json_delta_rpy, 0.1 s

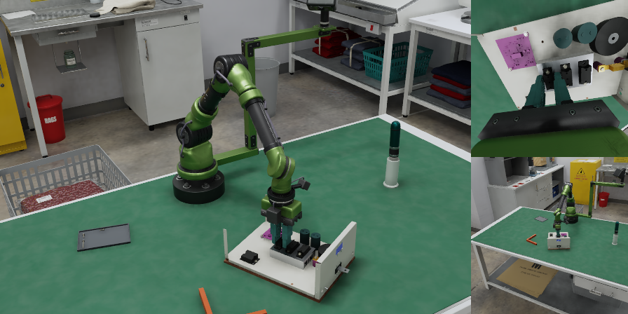R 437 45 59, 0 1 -100, 90 44 0, 22. Camera 1417 -569 905, -79 40 -46, 47 88 -4

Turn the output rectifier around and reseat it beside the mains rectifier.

{"arm": {"grip": 0.20}}
